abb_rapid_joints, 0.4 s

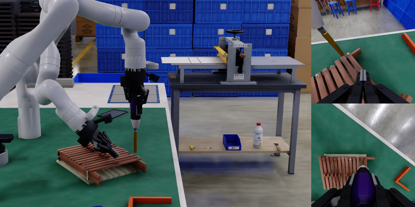R joints 9 40 -37 69 24 78 -9, 546 -77 239, 0 0 -100, 57 -82 0, 34. L joints 56 51 -21 94 -96 -57 57, 464 -138 92, 71 0 -71, -9 -99 -9, 0. Camera 585 -1731 669, 2 97 -24, 100 -2 0
T_ROB_R: MoveAbsJ [8.9,40.2,-37.0,68.7,23.6,78.0,-8.9], vmax, fine, tool0;
T_ROB_R: g_MoveTo 33.6;
T_ROB_L: MoveAbsJ [55.6,51.5,-21.0,93.9,-96.2,-56.8,56.9], vmax, fine, tool0;
T_ROB_L: g_MoveTo 0.0;

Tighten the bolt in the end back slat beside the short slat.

T_ROB_R: MoveAbsJ [8.7,40.3,-36.9,68.7,23.6,78.0,-8.7], vmax, fine, tool0;
T_ROB_R: g_MoveTo 23.8;
T_ROB_L: MoveAbsJ [55.9,52.2,-20.6,94.3,-95.2,-56.5,55.5], vmax, fine, tool0;
T_ROB_L: g_MoveTo 0.2;
